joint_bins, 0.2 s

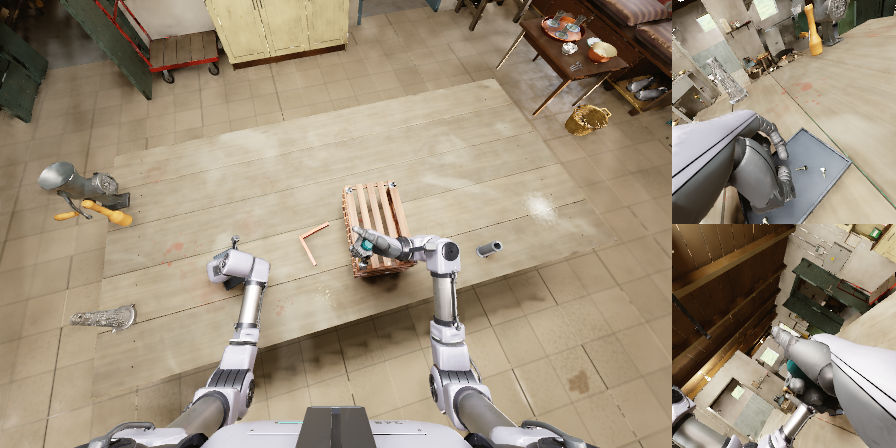R joints -3 8 113 109 -86 21, 327 -35 337, -64 75 16, 76 64 10, 0, tips 68 94 79, 21 32 69, 5 29 62, -10 28 60, -27 39 71. L joints -5 3 84 -36 -80 114, 376 407 24, 20 5 -98, 23 -97 0, 1, tips 16 -35 109, 22 -57 109, 5 -44 74, -11 -40 66, -27 -38 60. Torso joints 702. Base. Head 0 69. Camera 216 0 869, 36 0 -93, 0 -100 0

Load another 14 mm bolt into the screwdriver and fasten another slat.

128 128 128 128 128 128 1 128 128 128 128 128 128 128 128 128 128 128 128 128 128 128 128 128 128 128 128 128 3 128 128 128 128 128 128 128 128 128 128 128 128 128 128 128 128 128 128 128 128 128
